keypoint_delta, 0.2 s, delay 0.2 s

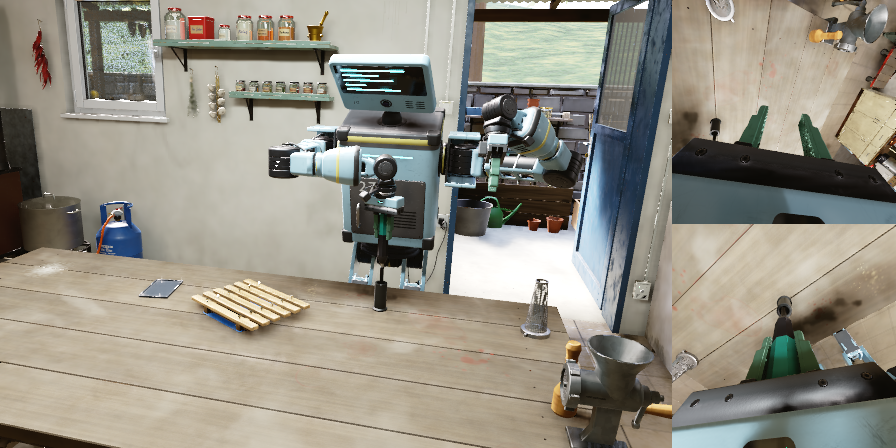R 157 445 1532, 2 100 1, -82 1 57, 29. L 422 250 1358, -10 91 -41, -22 -42 -88, 44. Base. Camera 691, 1 26 97, 100 -3 0

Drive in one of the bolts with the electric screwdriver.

R472456495473501515524500486 L500500500 B500500500
